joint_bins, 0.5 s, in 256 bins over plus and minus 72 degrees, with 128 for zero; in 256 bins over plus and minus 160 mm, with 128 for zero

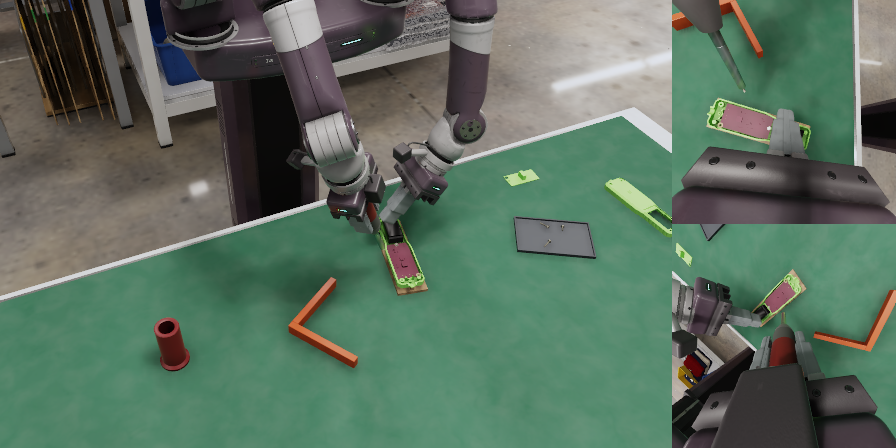R joints -5 38 37 67 29 50 -62, 483 -67 941, -15 37 -92, 69 -63 -37, 32. L joints -6 49 36 85 77 36 16, 408 26 840, -5 -57 -82, -99 10 -1, 0. Torso joints 779. Base. Camera 1166 -463 1682, -64 32 -69, 44 90 1

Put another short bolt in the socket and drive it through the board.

102 139 117 115 93 128 143 60 131 127 134 130 131 128 117 0 128 128 128 128
